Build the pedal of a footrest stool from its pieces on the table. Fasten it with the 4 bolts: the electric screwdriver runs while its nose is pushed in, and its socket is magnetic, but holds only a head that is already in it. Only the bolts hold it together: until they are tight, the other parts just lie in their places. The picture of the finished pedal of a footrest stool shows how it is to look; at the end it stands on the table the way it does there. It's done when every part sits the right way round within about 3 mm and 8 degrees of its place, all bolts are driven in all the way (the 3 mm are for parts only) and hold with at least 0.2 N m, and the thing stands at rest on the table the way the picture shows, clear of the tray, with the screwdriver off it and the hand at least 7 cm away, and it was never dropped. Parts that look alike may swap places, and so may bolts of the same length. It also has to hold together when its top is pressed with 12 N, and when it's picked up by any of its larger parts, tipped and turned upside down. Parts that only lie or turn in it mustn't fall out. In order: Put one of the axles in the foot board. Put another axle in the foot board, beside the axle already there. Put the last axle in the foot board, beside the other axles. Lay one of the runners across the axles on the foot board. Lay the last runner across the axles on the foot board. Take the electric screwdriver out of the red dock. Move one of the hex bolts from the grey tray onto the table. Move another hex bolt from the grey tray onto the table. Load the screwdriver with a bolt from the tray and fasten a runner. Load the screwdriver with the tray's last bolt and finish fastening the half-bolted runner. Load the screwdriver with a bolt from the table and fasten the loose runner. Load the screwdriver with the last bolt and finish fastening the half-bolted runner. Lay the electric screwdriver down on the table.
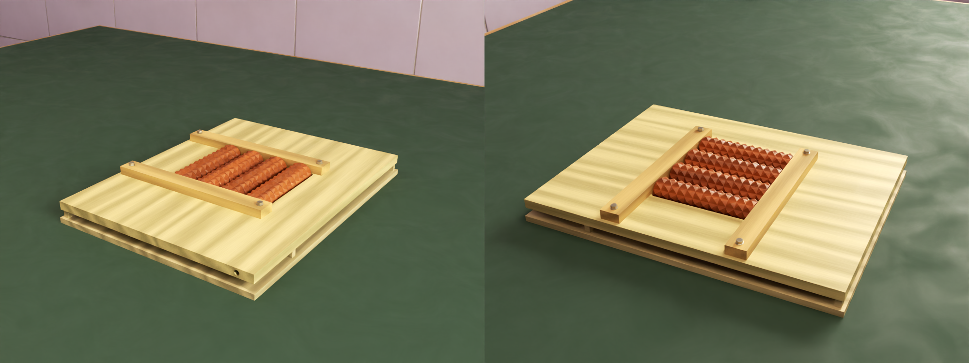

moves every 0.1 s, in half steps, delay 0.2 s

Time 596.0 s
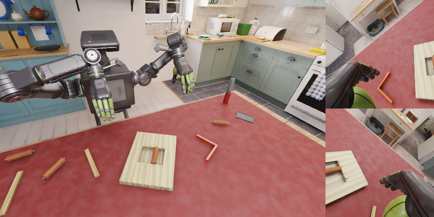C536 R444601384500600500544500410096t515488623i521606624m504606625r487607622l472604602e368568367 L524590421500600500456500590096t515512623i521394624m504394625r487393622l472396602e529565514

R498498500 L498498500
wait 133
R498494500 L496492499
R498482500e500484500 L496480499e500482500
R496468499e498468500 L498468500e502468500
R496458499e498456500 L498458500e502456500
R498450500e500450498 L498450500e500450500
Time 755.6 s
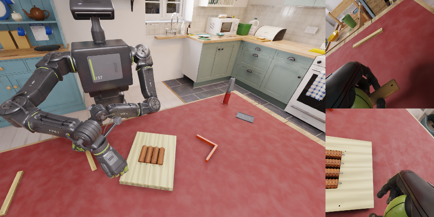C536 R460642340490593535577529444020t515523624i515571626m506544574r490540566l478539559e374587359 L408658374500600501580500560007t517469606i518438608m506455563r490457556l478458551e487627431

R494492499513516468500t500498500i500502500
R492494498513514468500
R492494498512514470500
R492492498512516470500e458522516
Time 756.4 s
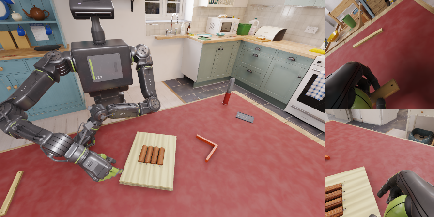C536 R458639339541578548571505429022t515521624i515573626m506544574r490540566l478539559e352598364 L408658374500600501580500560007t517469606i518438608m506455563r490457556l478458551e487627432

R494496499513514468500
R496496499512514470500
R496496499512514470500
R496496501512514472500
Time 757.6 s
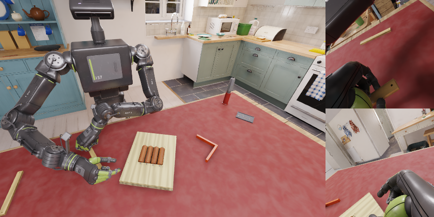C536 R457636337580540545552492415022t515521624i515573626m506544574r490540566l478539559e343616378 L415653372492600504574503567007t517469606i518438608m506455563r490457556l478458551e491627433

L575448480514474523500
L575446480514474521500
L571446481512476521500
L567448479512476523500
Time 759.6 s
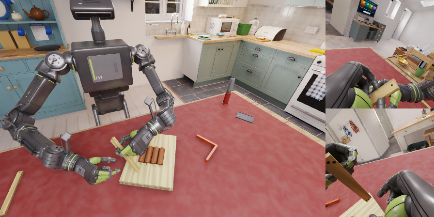C536 R457636337580540545553491415022t515521624i515573626m506544574r490540566l478539559e343616378 L461614341411546499504508600007t517469606i518438608m506455563r490457556l478458551e507622437

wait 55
R502498502500500502500 L501498504500500498500
R504500501498496508500 L503506507500500490500
R507502497497492516500e509470473 L504516511500500482500
R509506496495490524500 L507524516499500475500
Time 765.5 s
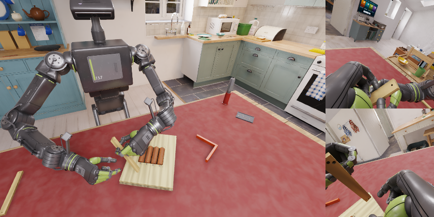C536 R458636337579541546553492416022t515521624i515573626m506544574r490540566l478539559e343616377 L461614342412548499504508600007t517469606i518438608m506455563r490457556l478458551e507622437

R509508494495488527500 L509530518498500469500
R511508496494486531500 L508534520499502465500
R511508494493486533500 L510538522499502463500
R512508492494486531500 L510538522499500463500
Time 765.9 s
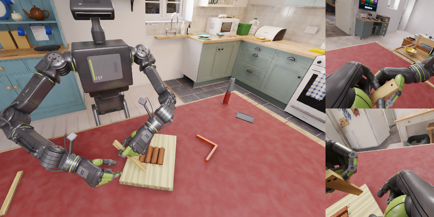C536 R459638336566555550561500421022t515521624i515573626m506544574r490540566l478539559e346609371 L463622345424565499505508600007t517469606i518438608m506455563r490457556l478458551e510622439

R513508494494486531500 L508538522499500463500
R515508497493486533500 L508538522499502463500
R515510497493486533500 L506536522499502463500
R513510494494486531500 L506536522499502463500
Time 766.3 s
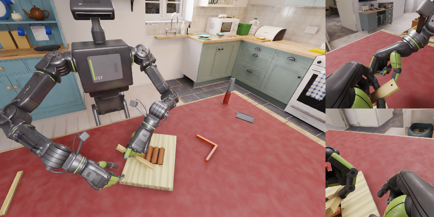C536 R460641334548570553567510427022t515521624i515573626m506544574r490540566l478539559e355602365 L466630348442582499508507599007t517469606i518438608m506455563r490457556l478458551e514621442

R511510494494486531500 L506538522499502463500
R513508496494486531500 L504538521499500465500
R513510496494486531500 L504538521499500465500
R513510496494488529500 L506538522499502463500
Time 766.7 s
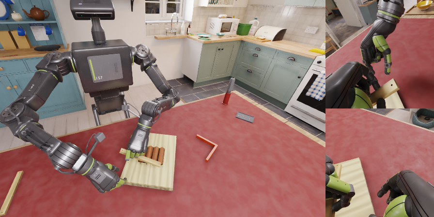C536 R463645333520582554571526434022t515521624i515573626m506544574r490540566l478539559e367596361 L468641353470595499511504599007t517469606i518438608m506455563r490457556l478458551e516620443

R511508498495490526500 L504538519499502465500
R508504500496492518500 L503542517498502471500
R502502500496494511500 L504544513500500480500
R500500502 L502542509500500488500
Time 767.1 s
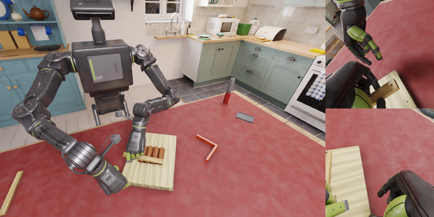C536 R465647332498585552570539439022t515521624i515573626m506544574r490540566l478539559e381591360 L470650357496600498513502599007t517469606i518438608m506455563r490457556l478458551e516621444

L501536504e498506508
R500496502500500500500 L499528504
L500516502
L500506502
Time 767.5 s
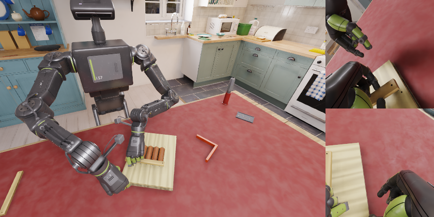C536 R464648331494586551569540440022t515521624i515573626m506544574r490540566l478539559e385590361 L471659359504600498513501599007t517469606i518438608m506455563r490457556l478458551e515624446

hold
hold
hold
hold
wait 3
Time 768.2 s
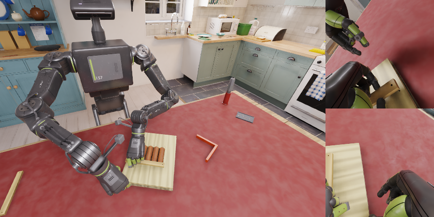C536 R465648331494586551569540440022t515521624i515573626m506544574r490540566l478539559e385590361 L471661359503600498513501599007t517469606i518438608m506455563r490457556l478458551e514624447

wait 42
L500500502
L500504502498502500500
L499508504
L501510504500502500500
L500510502
L499508504500498500500
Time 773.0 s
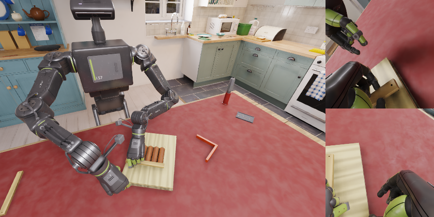C536 R465648331494586551569540440022t515521624i515573626m506544574r490540566l478539559e385590361 L471662359504600498514502599007t517469606i518438608m506455563r490457556l478458551e514625448

L499504504498494500500
L499502504498492500500
L499500504500492500500
L499500504500492500500
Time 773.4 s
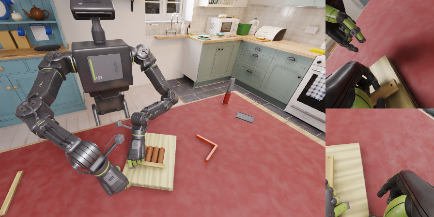C536 R465648331494586551569540440022t515521624i515573626m506544574r490540566l478539559e385590361 L472664359504600497511502599007t517469606i518438608m506455563r490457556l478458551e514626449

L499500504500494500500
L499500504500496498500t501492497
hold
hold
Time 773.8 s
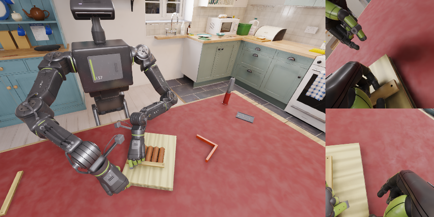C536 R464648331494586551569540440022t515521624i515573626m506544574r490540566l478539559e385590361 L472665360504600498506502600007t516469606i518438608m506455563r490457556l478458551e513627449

hold
hold
hold
hold
hold
hold
hold
hold
hold
hold
Lt502492496
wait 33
Lt503492496
hold
hold
hold
